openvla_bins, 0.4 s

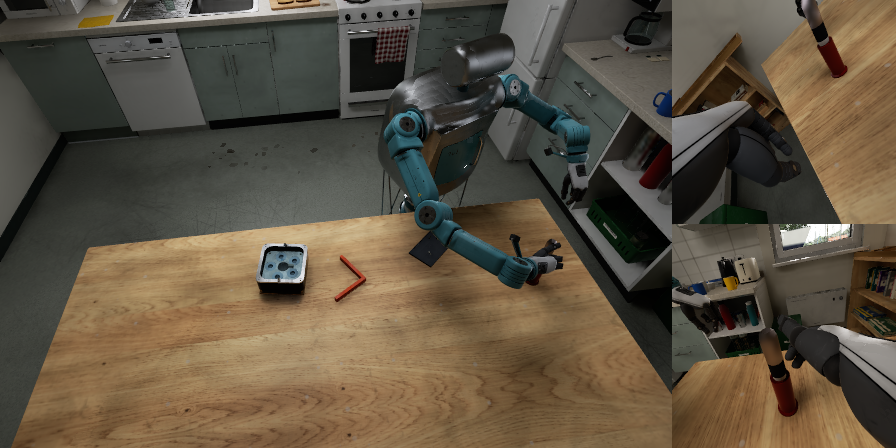R 611 100 1202, 17 -15 97, 98 14 -15, 0, tips 64 96 80, 23 80 105, 5 84 111. L 828 -89 1393, 2 67 74, -17 -72 67, 4, tips 15 -33 124, 15 -61 126, 7 -44 74. Base. Camera 1902, -3 -67 -75

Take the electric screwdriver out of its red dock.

151 127 123 177 191 168 0 128 128 128 128 128 128 128 128 128 164 115 140 127 112 109 12 128 128 128 128 128 128 128 128 128 128 128 128
